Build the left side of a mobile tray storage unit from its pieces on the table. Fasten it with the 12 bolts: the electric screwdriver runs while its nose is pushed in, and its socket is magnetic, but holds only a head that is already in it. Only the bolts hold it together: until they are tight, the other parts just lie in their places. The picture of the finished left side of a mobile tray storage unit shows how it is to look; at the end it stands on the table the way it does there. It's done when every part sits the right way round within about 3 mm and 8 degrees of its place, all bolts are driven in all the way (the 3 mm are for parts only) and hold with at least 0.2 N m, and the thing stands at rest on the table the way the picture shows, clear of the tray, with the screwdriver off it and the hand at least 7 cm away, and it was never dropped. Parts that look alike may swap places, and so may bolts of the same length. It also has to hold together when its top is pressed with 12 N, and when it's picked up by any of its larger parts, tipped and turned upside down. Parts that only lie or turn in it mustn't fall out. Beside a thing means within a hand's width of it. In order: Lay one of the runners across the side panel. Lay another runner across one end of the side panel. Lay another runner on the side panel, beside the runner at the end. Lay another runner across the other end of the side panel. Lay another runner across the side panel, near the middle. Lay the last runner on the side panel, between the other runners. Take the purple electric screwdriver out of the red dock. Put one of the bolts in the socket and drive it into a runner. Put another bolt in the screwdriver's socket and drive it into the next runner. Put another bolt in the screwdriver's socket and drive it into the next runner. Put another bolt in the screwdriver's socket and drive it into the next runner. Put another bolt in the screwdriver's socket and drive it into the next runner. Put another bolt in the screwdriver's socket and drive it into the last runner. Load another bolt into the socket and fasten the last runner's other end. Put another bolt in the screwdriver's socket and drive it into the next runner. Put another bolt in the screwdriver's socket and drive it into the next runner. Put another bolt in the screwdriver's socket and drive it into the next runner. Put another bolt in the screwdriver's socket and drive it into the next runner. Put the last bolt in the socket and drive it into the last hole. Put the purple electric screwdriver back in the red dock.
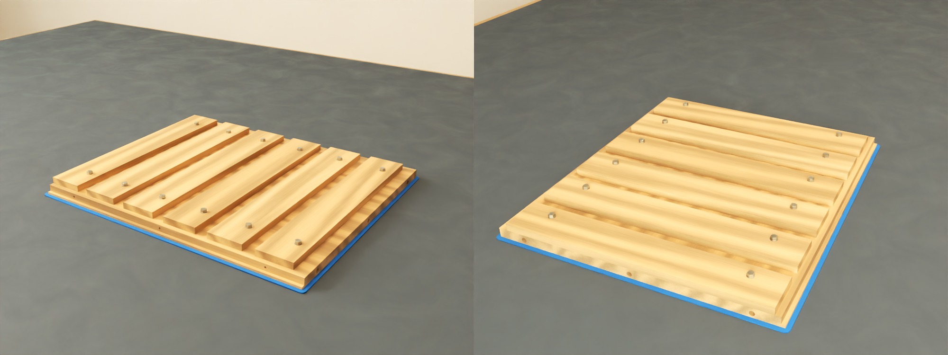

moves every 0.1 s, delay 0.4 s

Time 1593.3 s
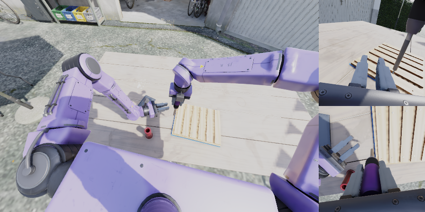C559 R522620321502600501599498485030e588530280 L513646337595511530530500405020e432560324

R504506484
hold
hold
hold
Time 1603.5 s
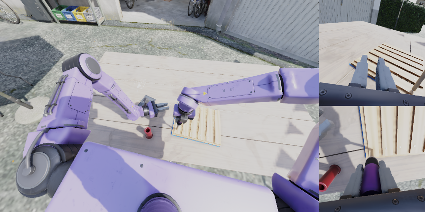C559 R526634307503600500599498485030e592533280 L513646337595511530530500405020e433560325

hold
hold
hold
hold
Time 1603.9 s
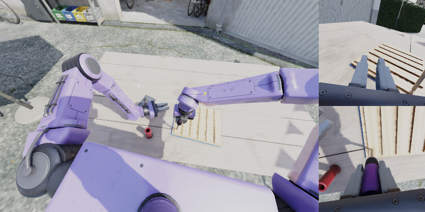C559 R526634307502600500599498485030e592533280 L513646337595511530530500405020e433560325

R501504500
hold
R500504500
R500504500
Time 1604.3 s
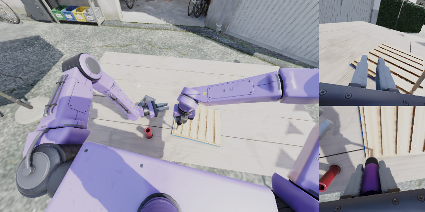C559 R526634307503600500599498485030e592533280 L513646337595511530530500405020e433560325

hold
hold
R500504500
hold
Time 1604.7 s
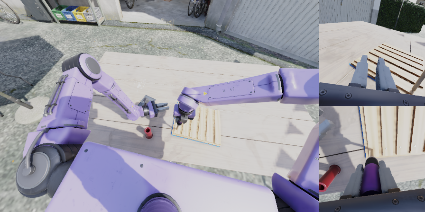C559 R526634307502600500599498485030e592533280 L513646337595511530530500405020e433560325

hold
R501504500
hold
hold
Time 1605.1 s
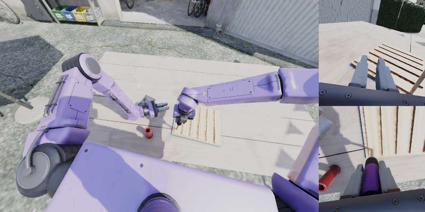C559 R526634307503600500599498485030e592533280 L513646337595511530530500405020e433560325

R500505500
hold
hold
hold
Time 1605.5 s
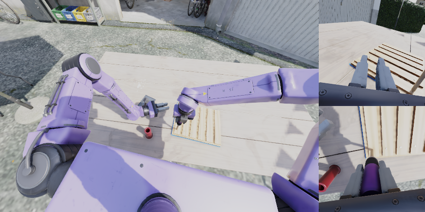C559 R527634307502600500599498485030e592533280 L513646337595511530530500405020e433560325

hold
hold
hold
hold
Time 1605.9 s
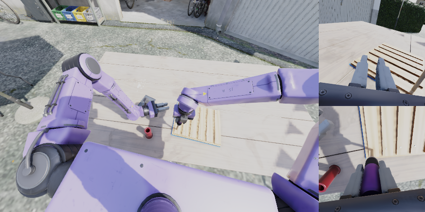C559 R526635307503600500599498485030e592533281 L513646337595511530530500405020e433560325

R500505500
hold
hold
hold
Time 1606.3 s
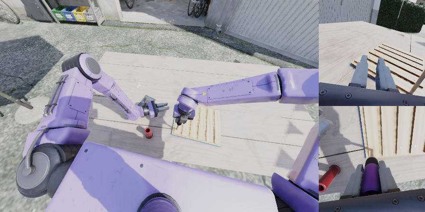C559 R526635307502600500599498485030e592533281 L513646337595511530530500405020e433560325

hold
hold
hold
hold
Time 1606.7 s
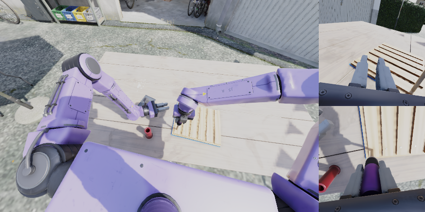C559 R526635307503600500599497485030e592533281 L513646337595511530530500405020e433560325

hold
hold
hold
hold
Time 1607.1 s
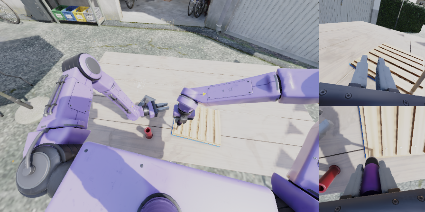C559 R526635307503600500599497485030e592533281 L513646337595511530530500405020e433560325

hold
hold
hold
hold
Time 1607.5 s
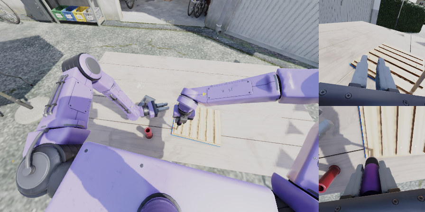C559 R526635307503600500599497485030e592533281 L513646337595511530530500405020e433560325

hold
hold
hold
hold
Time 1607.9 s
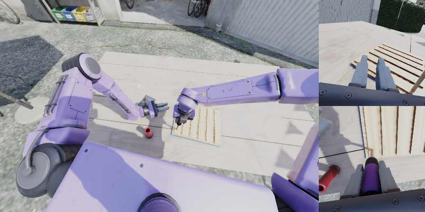C559 R526635307503600500599498486030e592533281 L513646337595511530530500405020e432560325

hold
hold
hold
hold
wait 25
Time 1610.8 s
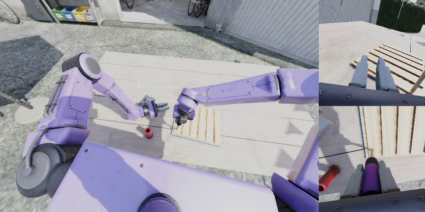C559 R526635307503600500599497485030e592533281 L513646337595511530530500405020e433560325

hold
hold
hold
hold
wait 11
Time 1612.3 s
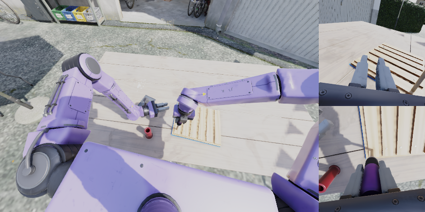C559 R526635307503600500599497485030e592533281 L513646337595511530530500405020e433560325

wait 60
R501502500 L497500501
R501501500 L492500503
R500498500 L481500505
R500494500 L470500508
R495485499 L461500510
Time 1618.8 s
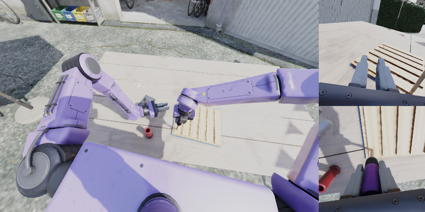C559 R526635307503600500599497485030e592533281 L513646337595511530530500405020e432560325

R489474498 L458501510
R476463495 L463500508
R463460492 L472500505e483499496
R453460490501500500500 L484500503
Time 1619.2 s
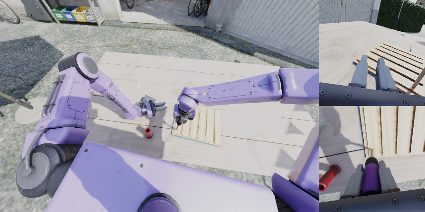C559 R526634307502600500599498485030e592533280 L506646339595511530530500405020e428559324

R448461490
R447462489
R447463489 L499500500
R449468489e462488503
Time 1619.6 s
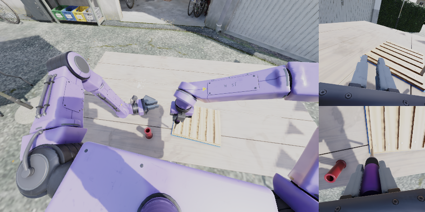C559 R518623305502600501599498485030e587527279 L494646341595511530530500405020e422558322

R450475490
R454484490
R458492491
R467497493
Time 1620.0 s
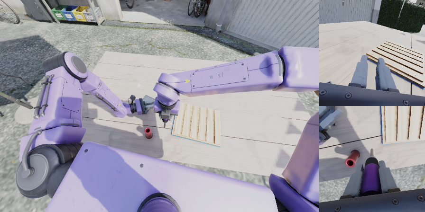C559 R501610302503600501599498485030e575523280 L493646342595511530530500405020e422558322

R477499495
R487499497
R495499498
hold
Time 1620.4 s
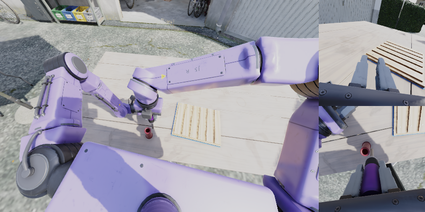C559 R486605299503600501599497485030e563522282 L493646342595511530530500405020e422558322

hold
hold
hold
hold
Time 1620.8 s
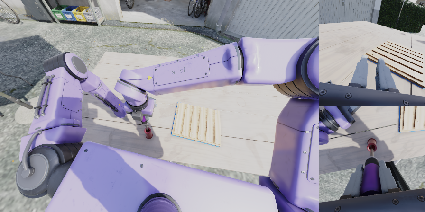C559 R481605298502600501599498485030e560523282 L493646342595511530530500405020e422558322

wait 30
R500500500
R500504500
R500509500
R501517500
R501525500
R501532500
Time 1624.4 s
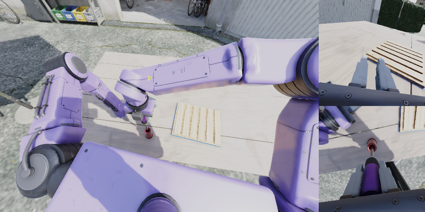C559 R481605298502600501599498485030e560523282 L493646342595511530530500405020e422558322

R501536499
R500537500e491513508
R500537499
R500536500
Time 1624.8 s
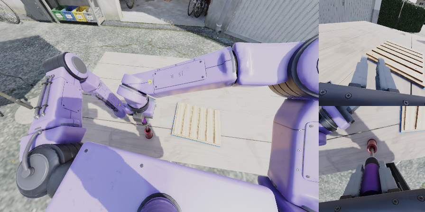C559 R481611298502600501599498485030e558526284 L493646342595511530530500405020e422558322

R500535499
R500530500
R500524500
R500516500
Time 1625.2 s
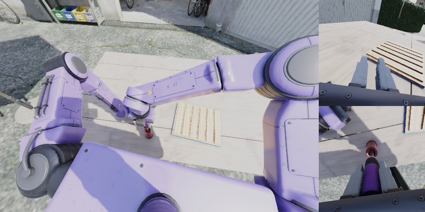C559 R481624298502600501599498485030e555531287 L493646342595511530530500405020e422558322

R501512499
R500507499
R500504499
hold
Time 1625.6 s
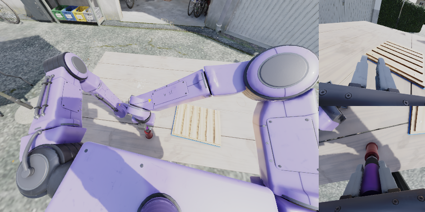C560 R481634298502600501599498485030e553536289 L493646342595511530530500405020e422558322

hold
hold
hold
hold
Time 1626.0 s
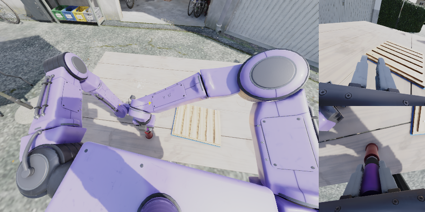C559 R481637298502600501599498485030e552537290 L493646342595511530530500405020e422558322

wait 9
R500500500500500500530
hold
hold
hold
hold
hold
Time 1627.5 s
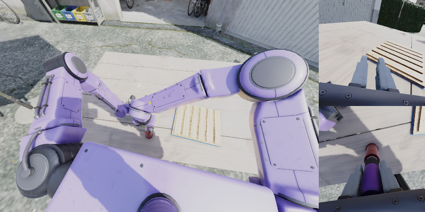C559 R481637298502600501599498485060e552537290 L493646342595511530530500405020e422558322

hold
R501497500
R501493500
R500487500
R500481499
R500473499
R501468499
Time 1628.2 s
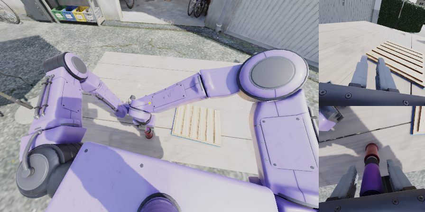C559 R481636298502600501599498485060e553536290 L493646342595511530530500405020e422558322

R500463499e508481489
R500462500
R500462500500500500500
R499466500
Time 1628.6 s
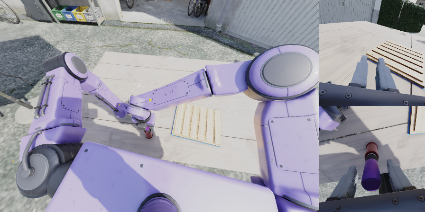C559 R481629298502600501599498485060e555533288 L493646342595511530530500405020e422558322

R500478500
hold
hold
hold
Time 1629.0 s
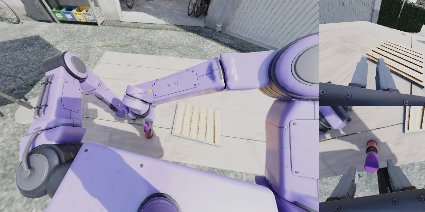C559 R481616298502600502599498485060e558526285 L493646342595511530530500405020e422558322

hold
hold
hold
hold
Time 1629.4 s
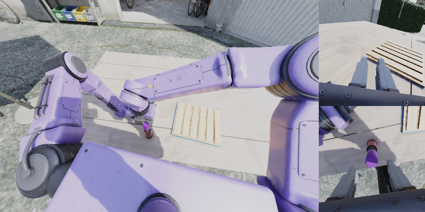C559 R481613298502600502599498485060e558525284 L493646342595511530530500405020e422558322

hold
hold
hold
hold
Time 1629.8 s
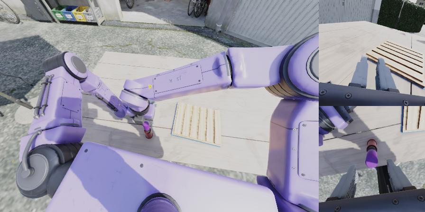C559 R481613298502600501599498485060e558526284 L493646342595511530530500405020e422558322

hold
hold
hold
hold
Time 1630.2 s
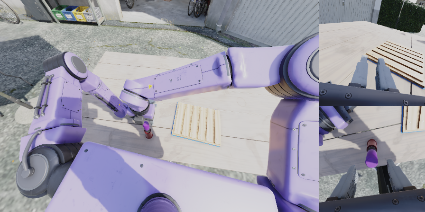C559 R481613298502600501599498485060e558526284 L493646342595511530530500405020e422558322

done
